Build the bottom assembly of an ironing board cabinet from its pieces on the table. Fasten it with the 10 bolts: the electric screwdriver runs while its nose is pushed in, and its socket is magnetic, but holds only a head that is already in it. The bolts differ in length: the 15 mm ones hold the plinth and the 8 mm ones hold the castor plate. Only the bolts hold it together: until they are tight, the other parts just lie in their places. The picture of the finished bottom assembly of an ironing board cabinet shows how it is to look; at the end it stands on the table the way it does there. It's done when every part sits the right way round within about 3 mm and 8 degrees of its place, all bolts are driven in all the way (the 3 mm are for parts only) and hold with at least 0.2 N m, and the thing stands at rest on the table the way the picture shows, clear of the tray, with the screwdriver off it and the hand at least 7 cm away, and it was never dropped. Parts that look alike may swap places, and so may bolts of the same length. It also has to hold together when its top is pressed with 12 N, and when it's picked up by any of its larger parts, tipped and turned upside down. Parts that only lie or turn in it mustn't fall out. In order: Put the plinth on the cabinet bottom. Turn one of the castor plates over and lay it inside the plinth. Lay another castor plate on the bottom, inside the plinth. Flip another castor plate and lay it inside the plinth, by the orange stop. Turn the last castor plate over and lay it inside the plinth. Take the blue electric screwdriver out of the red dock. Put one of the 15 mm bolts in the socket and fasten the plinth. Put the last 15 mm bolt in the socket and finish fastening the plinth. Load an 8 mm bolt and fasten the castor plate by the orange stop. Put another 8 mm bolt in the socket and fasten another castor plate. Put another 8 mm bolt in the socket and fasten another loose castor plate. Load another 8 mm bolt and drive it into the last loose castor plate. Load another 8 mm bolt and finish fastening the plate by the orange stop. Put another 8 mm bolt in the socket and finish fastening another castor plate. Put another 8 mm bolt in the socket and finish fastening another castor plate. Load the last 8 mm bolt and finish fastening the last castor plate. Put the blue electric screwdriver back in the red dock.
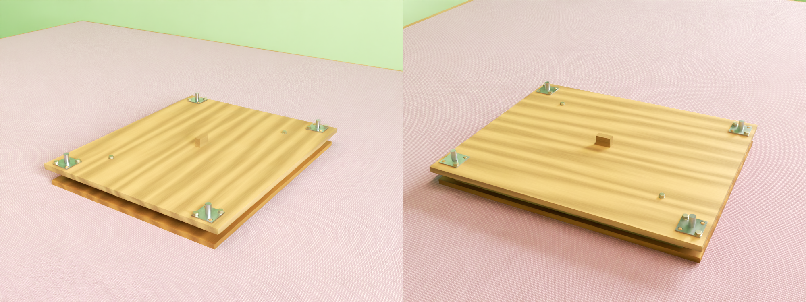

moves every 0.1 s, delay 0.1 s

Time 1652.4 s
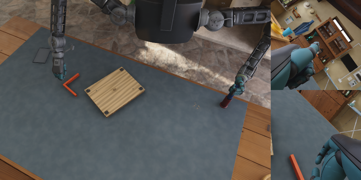C557 R387762444501600500490500400002t517534606i518560608m506543574r490540566e411641516 L624740408404491475474509596000t559402579i522459575m505463573r489465572e681671478

L505500505i502458522m500448530r498453526
L507501507i501473517m502464522r497457520
L508502508i501482512m500480515r499474513
L507501507i501497503m498497503r501497503
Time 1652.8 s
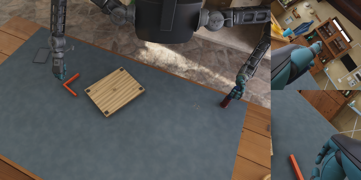C557 R387761444501600500490500400002t517534606i518560608m506543574r490540566e411641516 L626740410404490475474510596000t564404580i522420603m507415610r486415605e681670479

L504501504r501507501
Lr501506501
hold
hold
